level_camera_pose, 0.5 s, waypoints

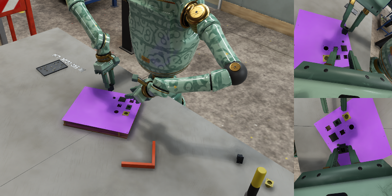R -139 842 1149, 17 97 -16, -51 -5 -86, 32. L -40 844 1084, -60 58 54, 52 -23 82, 35. Base. Camera 972, 3 63 78, 100 -4 0
R465710537517597484449495414032 L490711521440558554552477582035 B500500500

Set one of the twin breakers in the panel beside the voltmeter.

R476720528500600500475500403000 L516713507448576539515463592035
